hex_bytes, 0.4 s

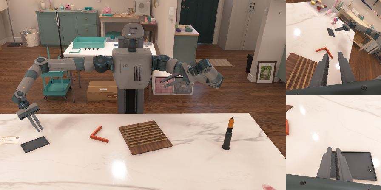R -620 924 1318, 61 60 -52, -75 23 -62, 11. L 148 626 1397, -90 42 -10, -37 -65 66, 24. Base. Camera 1775, 1 45 89, 100 -3 0

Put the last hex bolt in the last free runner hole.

64DBC46657C69495FBEAC801802803800800800CF1800800800
